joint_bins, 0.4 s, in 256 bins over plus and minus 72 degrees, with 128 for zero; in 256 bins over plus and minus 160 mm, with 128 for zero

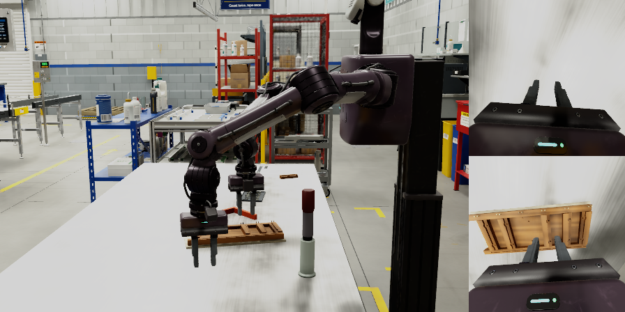R joints 80 3 -102 78 -75 -7 59, 446 52 850, 0 2 -100, -96 -26 0, 31. L joints 97 55 -130 66 -59 17 -150, 520 484 855, 0 0 -100, 97 26 0, 31. Torso joints 761. Base. Camera 343 1624 1336, 9 -98 -19, -100 -9 -1

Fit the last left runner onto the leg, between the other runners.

128 129 128 129 128 128 128 72 129 128 128 129 127 127 129 72 128 128 82 128
